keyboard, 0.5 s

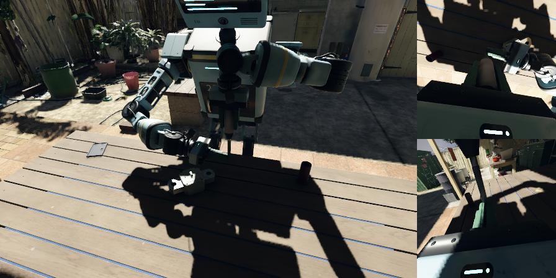R 43 512 646, 95 13 -28, -28 0 -96, 3. L 52 374 640, 1 100 1, -96 1 29, 33. Base. Camera 690, -2 55 83, 100 4 0

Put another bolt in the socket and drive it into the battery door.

R> a1 f5 z3 L> x33
